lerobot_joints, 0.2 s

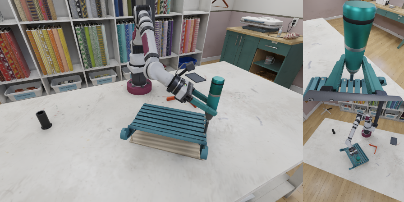R joints 14 45 82 64 62 47, 603 49 226, 58 67 -46, 75 -66 -1, 38. Camera 926 -336 564, -75 35 -56, 42 91 0
{"j1.pos": 13.7, "j2.pos": 44.7, "j3.pos": 82.1, "j4.pos": 64.1, "j5.pos": 61.8, "j6.pos": 47.0, "grip.pos": 48}

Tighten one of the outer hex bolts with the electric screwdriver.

{"j1.pos": 13.8, "j2.pos": 44.7, "j3.pos": 81.8, "j4.pos": 64.0, "j5.pos": 61.9, "j6.pos": 47.1, "grip.pos": 0}
